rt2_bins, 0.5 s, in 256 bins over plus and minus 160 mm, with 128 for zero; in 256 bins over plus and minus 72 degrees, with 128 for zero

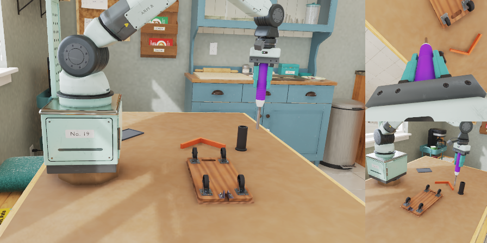R 571 38 295, 0 -1 -100, -91 42 0, 32. Camera 144 -1026 453, 14 95 -26, 99 -14 4

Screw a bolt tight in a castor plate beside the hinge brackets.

0 105 44 119 128 128 144 254
